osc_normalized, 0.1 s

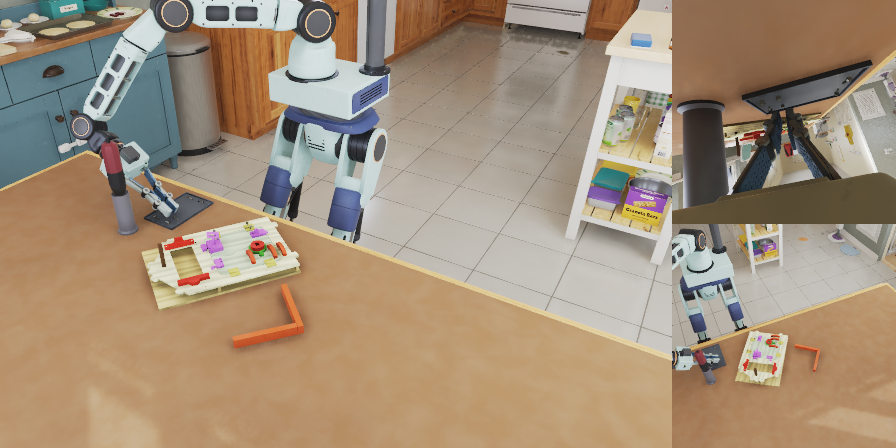R 533 -87 35, -2 83 -55, -100 -3 0, 10. Base. Camera 1338 923 773, -71 -46 -54, -54 84 0

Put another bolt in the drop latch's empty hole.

[-0.005, 0.008, -0.013, 0.000, 0.000, 0.000, 0.85, 0.000, 0.000, 0.000]
